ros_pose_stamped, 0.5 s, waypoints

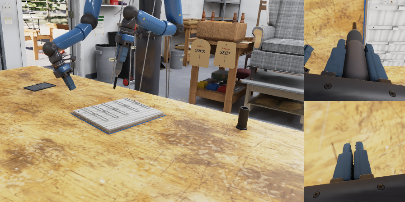R 431 -102 804, -26 38 -89, 14 92 36, 8. L 321 136 978, 18 -11 -98, 40 92 -3, 31. Base. Camera 1426 1058 1244, -79 -52 -32, -56 83 5
right_pose: {position: {x: 0.4312, y: -0.1018, z: 0.8037}, orientation: {x: -0.045, y: -0.970, z: -0.190, w: 0.143}}
right_gripper: {position: 0.0076}
left_pose: {position: {x: 0.3206, y: 0.1358, z: 0.9781}, orientation: {x: 0.200, y: 0.974, z: -0.035, w: 0.101}}
left_gripper: {position: 0.0314}
base: {forward: 0.0000, left: 0.0000, turn_left: 0.000}

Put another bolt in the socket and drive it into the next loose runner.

right_pose: {position: {x: 0.4713, y: -0.2138, z: 0.7988}, orientation: {x: 0.200, y: -0.968, z: -0.150, w: -0.005}}
right_gripper: {position: 0.0088}
left_pose: {position: {x: 0.3330, y: 0.1938, z: 0.9615}, orientation: {x: 0.066, y: 0.998, z: -0.005, w: 0.009}}
left_gripper: {position: 0.0001}
